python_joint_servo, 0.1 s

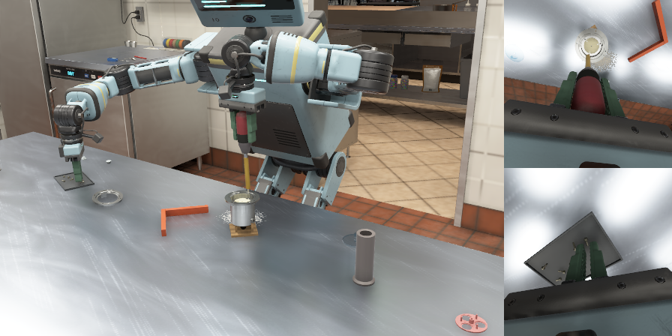R joints 101 64 -83 88 -98 81 -115, 523 -444 25, -1 0 -100, 67 75 0, 9. L joints 136 46 -89 107 107 -100 63, 469 218 257, -5 0 -100, 0 -100 0, 36. Torso joints 370. Base. Camera 1447 1013 630, -74 -58 -34, -61 79 -3
right.servo_j([1.765, 1.118, -1.440, 1.528, -1.704, 1.409, -1.999])
right.gripper.move(0.009)
left.servo_j([2.371, 0.807, -1.554, 1.871, 1.869, -1.753, 1.093])
left.gripper.move(0.036)
torso.move(0.370)
base.move(0.000, 0.000, 0.000)

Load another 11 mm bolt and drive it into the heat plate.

right.servo_j([1.759, 1.119, -1.441, 1.527, -1.706, 1.402, -1.999])
left.servo_j([2.366, 0.805, -1.555, 1.875, 1.864, -1.747, 1.098])
left.gripper.move(0.026)
